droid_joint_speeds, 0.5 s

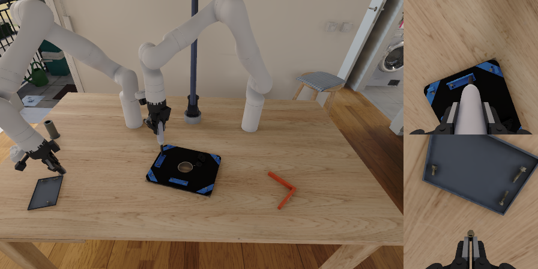R joints -38 43 -11 91 -5 56 -19, 482 -515 85, -4 26 -96, -79 -60 -13, 2. L joints 56 37 -6 77 4 67 65, 332 -132 193, 0 0 -100, -80 61 0, 30. Camera 1072 28 783, -77 2 -64, 0 100 4

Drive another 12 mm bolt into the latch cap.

[-0.16, -0.02, -0.28, 0.15, 0.02, -0.05, 0.58, 1.00, 0.00, 0.00, 0.00, 0.01, 0.00, -0.01, 0.00, 1.00]
